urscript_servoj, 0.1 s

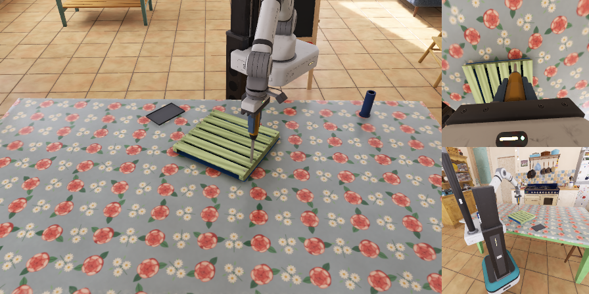R joints 61 43 81 0 57 108, 366 -547 960, -1 0 -100, 21 -98 0, 29. Torso joints 518. Base. Camera 957 -1316 1672, -54 55 -64, 72 69 0
servoj([1.0572, 0.7418, 1.4163, -0.0001, 0.9875, 1.8807])
rq_move(189)
set_torso([0.518])
set_base([0.000, 0.000, 0.0000])

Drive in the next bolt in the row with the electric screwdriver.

servoj([1.0580, 0.7393, 1.4188, 0.0019, 0.9863, 1.8774])
rq_move(235)
set_base([0.000, 0.000, 0.0005])
